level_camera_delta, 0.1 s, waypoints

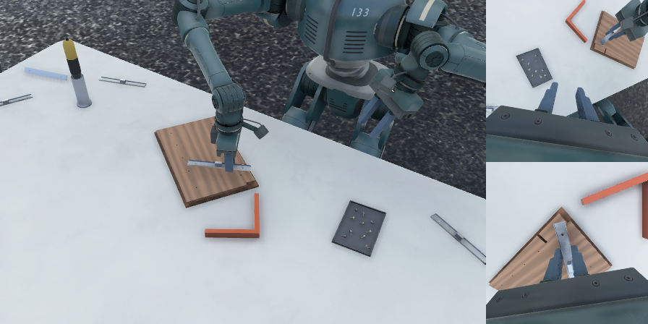R -28 862 911, 1 100 0, -13 0 -99, 18. L 292 681 848, -40 92 -1, -44 -19 88, 35. Base. Camera 1692, 0 68 73, 100 -1 0

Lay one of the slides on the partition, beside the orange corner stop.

R496518498500445501494 L529472492484514488500 B500500500
